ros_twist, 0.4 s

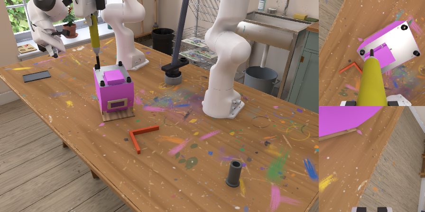R 569 -217 259, 15 74 -66, 68 41 61, 12. L 487 25 446, 0 0 -100, -83 -56 0, 33. Camera 1031 974 735, -58 -61 -54, -73 69 0

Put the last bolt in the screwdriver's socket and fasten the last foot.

right_twist: {linear: {x: 0.004, y: -0.165, z: 0.078}, angular: {x: -1.09, y: -0.70, z: 1.30}}
right_gripper: {position: 0.012}
left_twist: {linear: {x: -0.153, y: 0.152, z: -0.027}, angular: {x: 0.00, y: 0.00, z: 0.00}}
left_gripper: {position: 0.000}
